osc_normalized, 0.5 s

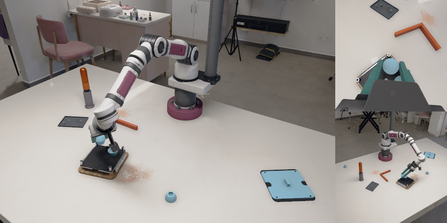R 455 -98 852, -30 -55 -78, -88 47 1, 37. Camera 973 529 1455, -71 -46 -53, -54 84 0

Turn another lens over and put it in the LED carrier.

[0.023, -0.028, -0.189, -0.051, 0.029, -0.003, 0.22]
